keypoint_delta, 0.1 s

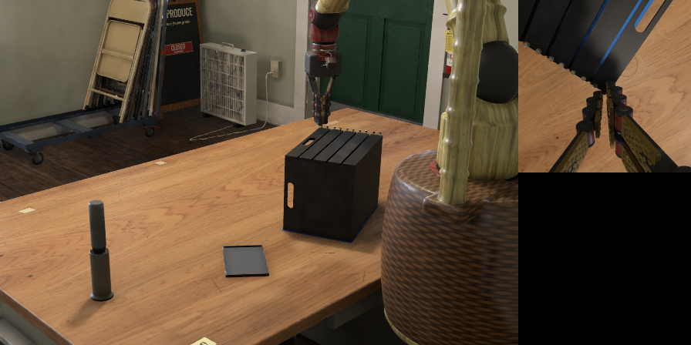R 177 549 1959, 1 100 0, -98 1 -21, 5. Base. Camera 778, 0 34 94, 100 -1 0

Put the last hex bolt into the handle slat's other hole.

R500503501495500498505500500
